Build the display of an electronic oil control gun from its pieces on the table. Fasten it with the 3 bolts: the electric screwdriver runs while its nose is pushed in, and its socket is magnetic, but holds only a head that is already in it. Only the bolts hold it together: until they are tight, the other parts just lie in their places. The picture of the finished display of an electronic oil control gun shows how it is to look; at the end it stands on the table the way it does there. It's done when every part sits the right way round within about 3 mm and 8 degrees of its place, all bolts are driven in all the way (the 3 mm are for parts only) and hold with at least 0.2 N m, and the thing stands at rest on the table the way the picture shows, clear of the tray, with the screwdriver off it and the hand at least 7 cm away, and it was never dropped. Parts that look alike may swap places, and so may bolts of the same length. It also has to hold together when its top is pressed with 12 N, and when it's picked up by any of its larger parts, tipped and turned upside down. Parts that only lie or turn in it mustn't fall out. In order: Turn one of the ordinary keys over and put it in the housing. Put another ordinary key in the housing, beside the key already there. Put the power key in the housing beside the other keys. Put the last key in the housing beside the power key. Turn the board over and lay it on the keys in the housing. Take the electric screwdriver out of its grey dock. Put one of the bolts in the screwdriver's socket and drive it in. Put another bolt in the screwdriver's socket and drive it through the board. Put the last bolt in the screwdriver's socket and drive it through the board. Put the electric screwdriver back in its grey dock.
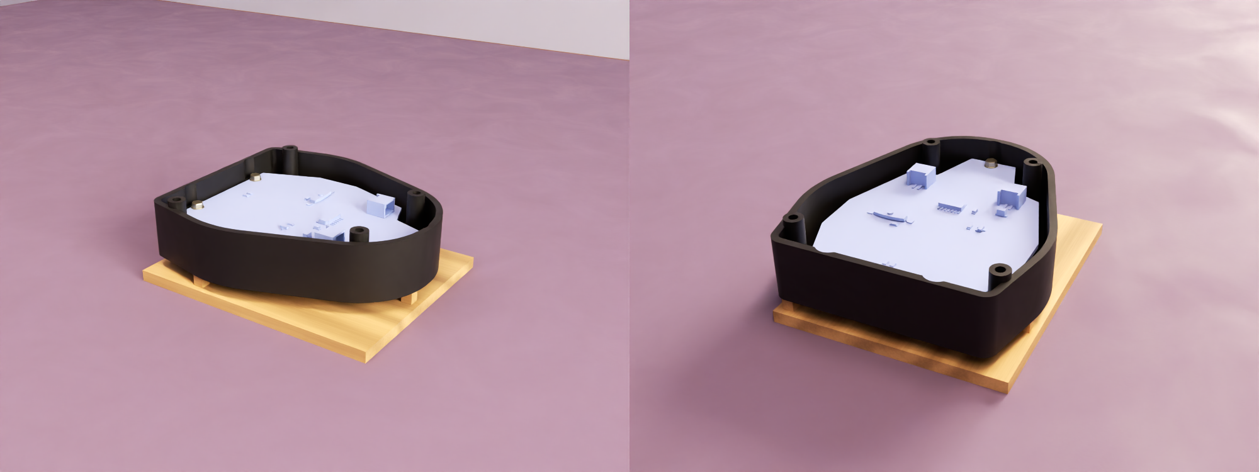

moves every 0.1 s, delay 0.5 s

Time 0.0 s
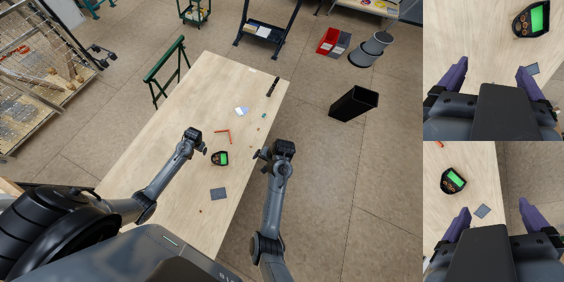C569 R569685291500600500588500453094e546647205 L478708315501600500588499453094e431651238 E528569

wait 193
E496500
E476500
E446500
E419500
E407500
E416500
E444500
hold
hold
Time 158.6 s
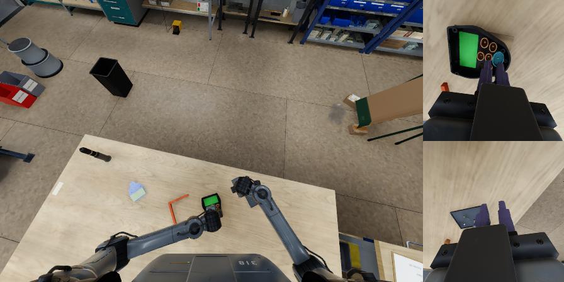C568 R538720265502600503462498593021e583645191 L504723231506600504529502404011e416647207 E500569

R540501477499483499500
R540501477499482499500
R540501476498482500500
R539501476497482501500e532463503
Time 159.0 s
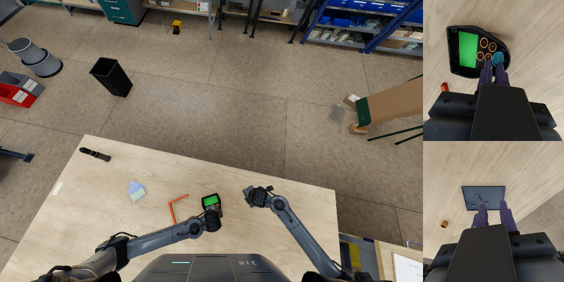C568 R558720253506600506439498580026e600636184 L504723231506600504529502404011e416647207 E500569

R538501477497482501500
R538501477497482501500 L500500500
R534501479497483502500
R528500482497486502500
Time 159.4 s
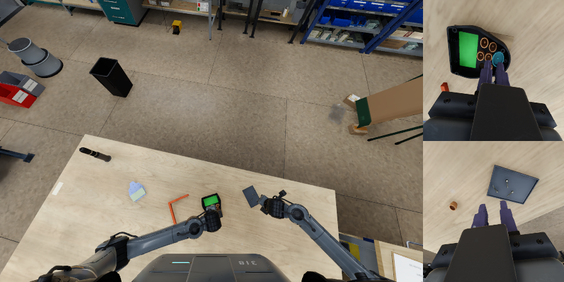C568 R574720244505600507423500563026e620621183 L504723231506600504529502404011e416647207 E500569

R519500488498490502500
R512500493499494501500
hold
R501500499
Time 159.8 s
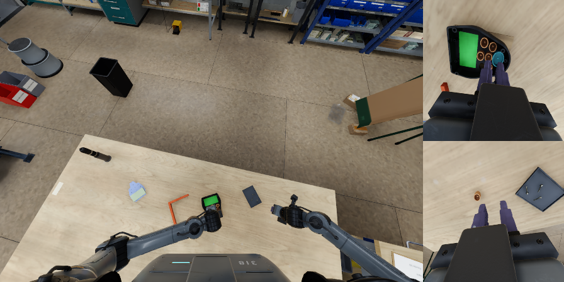C568 R593721232502600503407501536026e633605185 L504723231506600504529502404011e416647207 E500569

hold
hold
hold
hold
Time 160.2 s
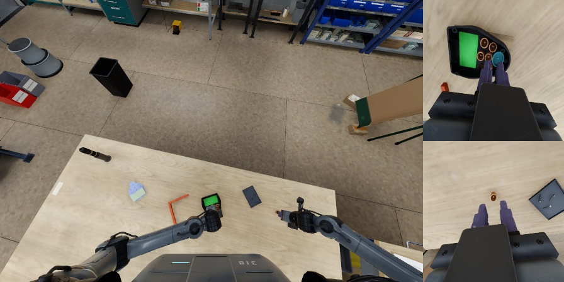C568 R601721227500600500403500523026e639595189 L504723231506600504529502404011e416647207 E500569

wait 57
R500501500
R500502503499502500500
R500503507498505501500
R501505511497510501500
R502508514496514501500
R502510512497516501500
R502512508499517500500
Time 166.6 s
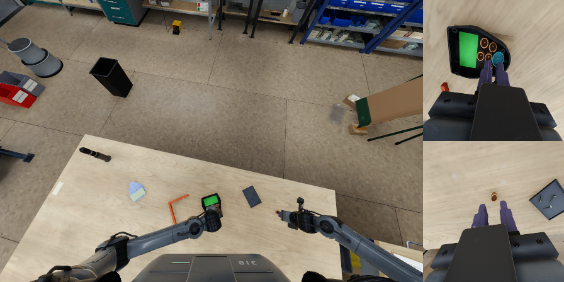C568 R601721227500600500403500524026e639595189 L504723231506600504529502404011e416647207 E500569

R502513499501516499500
R502514493503514498500e491507485
R502515492503509498500
R501515494502505498500
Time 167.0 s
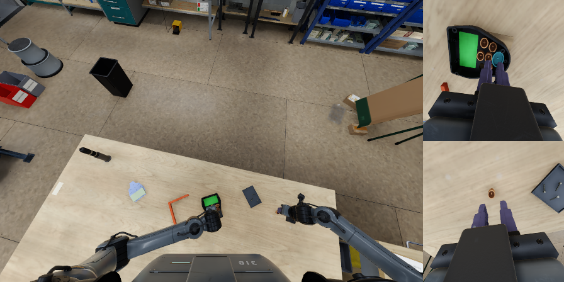C568 R601724233498600496408500540026e636602189 L504723231506600504529502404011e416647207 E500569

R500514497
R499512499501500500500
R500509500
R500505501
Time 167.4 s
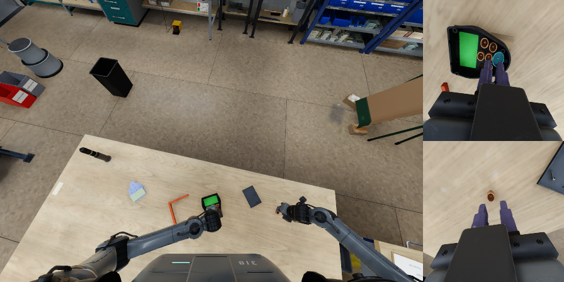C568 R602730232499600498420500560026e632607186 L504723231506600504529502404011e416647207 E500569

R500502501
R500501500
R500500499500500500483
R500500500
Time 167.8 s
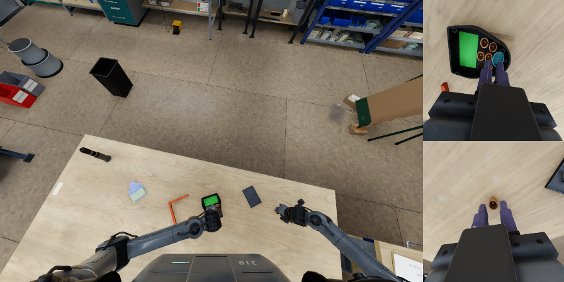C568 R602735230500600500421500562026e629611184 L504723231506600504529502404011e416647207 E500569

hold
hold
hold
R500497500
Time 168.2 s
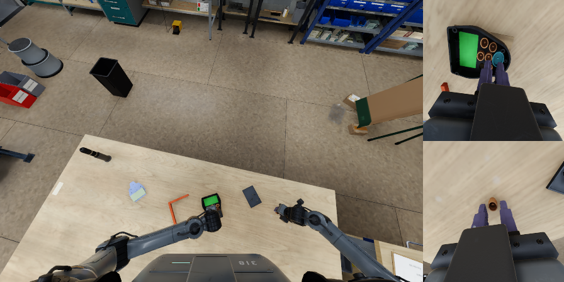C568 R602737231500600500421500562026e628612184 L504723231506600504529502404011e416647207 E500569

R500493500
R501487500
R500480500
R500475500
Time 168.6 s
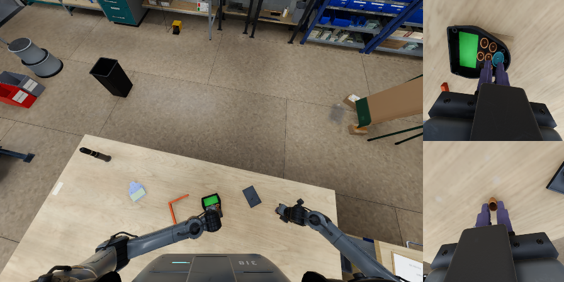C568 R602737231500600500421500562016e628612184 L504723231506600504529502404011e416647207 E500569

R501474500
R501479500
R500486500e505490500
R499493499
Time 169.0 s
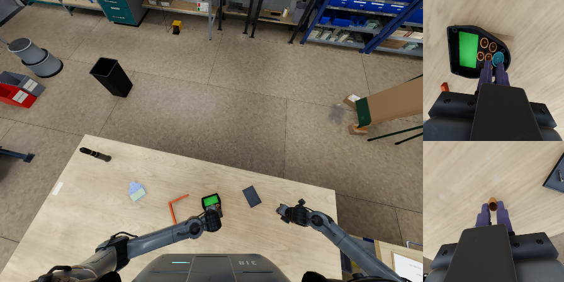C568 R602733231500600500421500562016e630609184 L504723231506600504529502404011e416647207 E500569

hold
R500500500
hold
hold
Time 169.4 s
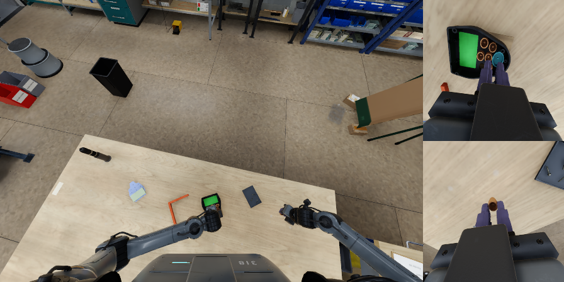C568 R602722231500600500421500562016e635601185 L504723231506600504529502404011e416647207 E500569

R500500500
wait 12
R496499500500501500500 L499500501
R491499501 L498500503
R482499502500502500500 L496499506
R472499503500504500500 L494499509
R462498503500505500500 L491499512
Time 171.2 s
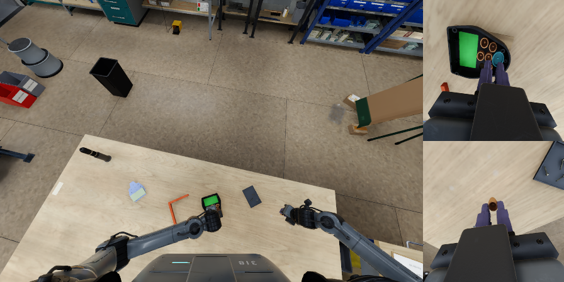C568 R602721231500600500421500562016e636599185 L504723231506600504529502404011e416647207 E500569

R455498503500505500500 L490499514
R452497504500506500500 L489499515
R452497504500506500500e473531492 L489499516
R452497505500506500500 L489498516
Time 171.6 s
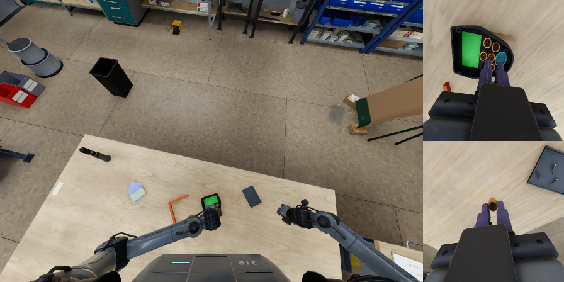C568 R596721231500600500423500564016e634602184 L503723233506600504529502404011e416646206 E500569

R451497504500506500500 L489498517
R452497504500507500500 L488499518
R453497503500507501500 L488499518
R453498502501507501500 L488498519
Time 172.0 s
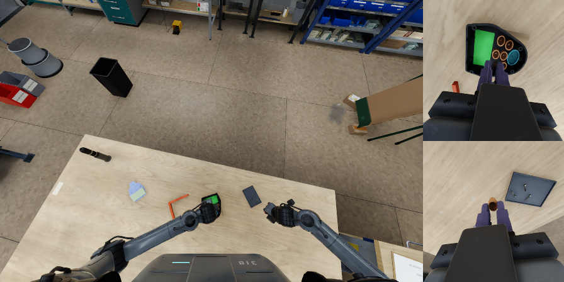C568 R577720233500600500429500570016e626613181 L499723240506600504529502404011e415646204 E500569

R453499502501507500500 L487498520
R453500502500508500500 L487498521
R452500502500508500500 L486498521
R452500501500509500500 L485498522
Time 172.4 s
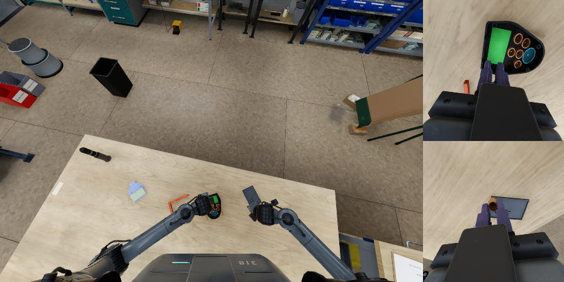C568 R555718235500600500436500577016e613626179 L494722247506600504529502404011e415646200 E500569

R453500501500509501500 L484498524
R452501500500509501500 L483498525
R452502499500510500500 L482498526
R456504499500510500500 L482498526
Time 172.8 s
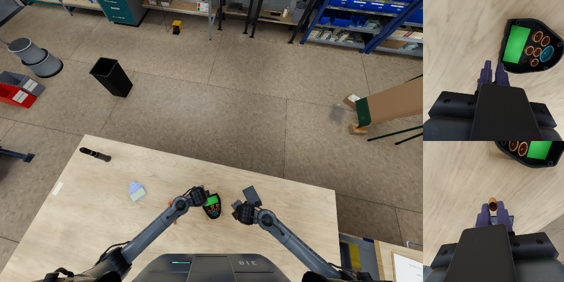C568 R534718236499600501446499584016e603635184 L488721256506600504529502404011e418646197 E500569

R462506499500510501500 L483498525
R473510498500508501500 L488498519
R483514498501504500500 L493499512
R491517499500502500500 L496500506
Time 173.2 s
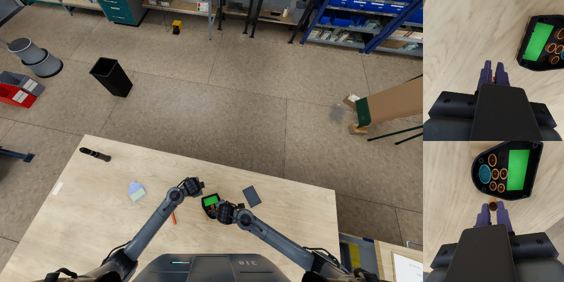C568 R513718236499600501458499591016e593643195 L481720267506600504529502404011e423647196 E500569

R496516500
R499512499
R500508500
R501504500 L500499501
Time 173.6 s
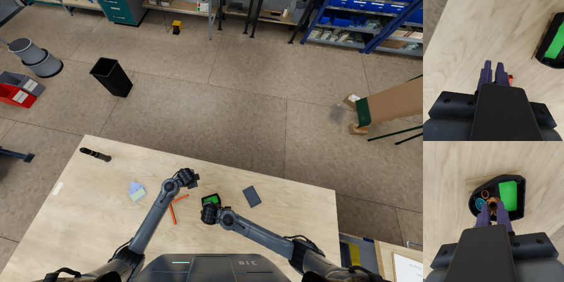C568 R498722235499600501470499595016e581647203 L474720276506600504529502404011e428648198 E500569

R500501500
hold
R500500500
hold
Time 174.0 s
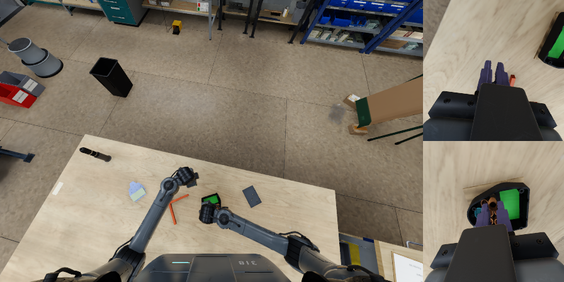C568 R496728235499600501471499596016e578648206 L474720277506600504529502404011e429648199 E500569

hold
hold
hold
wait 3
R500502500
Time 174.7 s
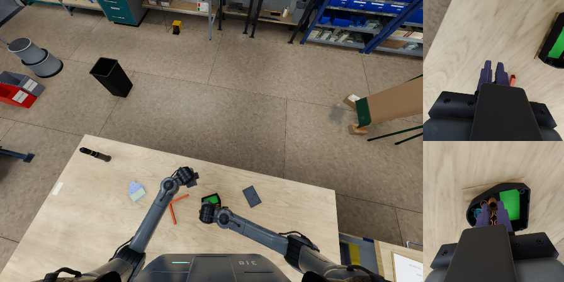C568 R496729235499600501471499596016e578648206 L474719277506600504529502404011e429648199 E500569

R501504500
R501506500
R500507500
R499505500
R500503500
R500502500
R500502500
hold
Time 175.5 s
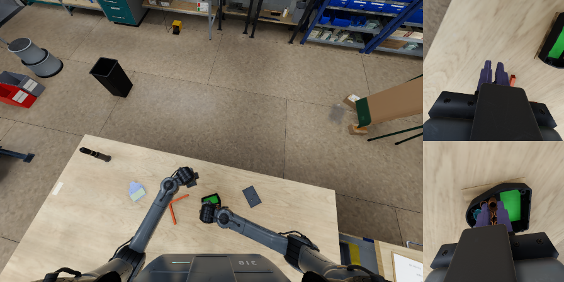C568 R497731235499600501471499596016e578648206 L474719277506600504529502404011e429648199 E500569

R500500499
hold
R501500499
R501501500
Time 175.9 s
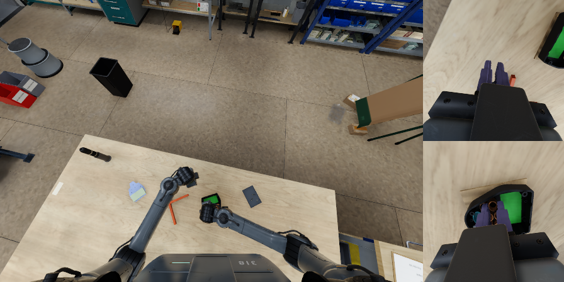C568 R496733235499600501471499596016e578648207 L474719277506600504529502404011e429648199 E500569

R501501501
hold
hold
R500500501
